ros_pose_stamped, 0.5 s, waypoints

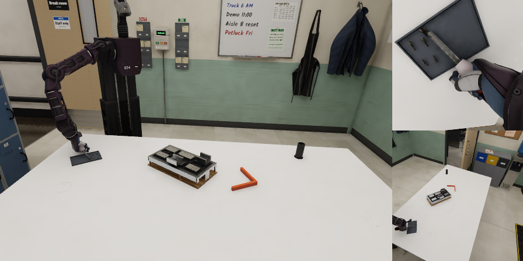R 250 -369 17, -17 84 -51, -5 -52 -85, 0, tips 30 53 86, 17 29 60, 4 28 61, -7 24 57, -18 23 56. Base. Camera 1539 -703 671, -68 61 -41, 66 75 2
pose: {position: {x: 0.2499, y: -0.3691, z: 0.0172}, orientation: {x: -0.868, y: -0.019, z: 0.086, w: 0.488}}
gripper: {position: 0.0000}
thumb: {thumb_x: 0.0303, thumb_y: 0.0532, thumb_z: 0.0862}
index: {index_x: 0.0166, index_y: 0.0289, index_z: 0.0601}
middle: {middle_x: 0.0045, middle_y: 0.0278, middle_z: 0.0607}
ring: {ring_x: -0.0074, ring_y: 0.0237, ring_z: 0.0574}
little: {little_x: -0.0180, little_y: 0.0233, little_z: 0.0562}
base: {forward: 0.0000, left: 0.0000, turn_left: 0.000}

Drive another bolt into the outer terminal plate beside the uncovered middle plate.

pose: {position: {x: 0.2488, y: -0.3673, z: 0.0187}, orientation: {x: -0.851, y: -0.012, z: 0.076, w: 0.520}}
thumb: {thumb_x: 0.0288, thumb_y: 0.0551, thumb_z: 0.0853}
index: {index_x: 0.0174, index_y: 0.0391, index_z: 0.0464}
middle: {middle_x: 0.0055, middle_y: 0.0368, middle_z: 0.0467}
ring: {ring_x: -0.0083, ring_y: 0.0359, ring_z: 0.0456}
little: {little_x: -0.0180, little_y: 0.0343, little_z: 0.0362}
base: {forward: 0.0000, left: -0.0001, turn_left: 0.000}
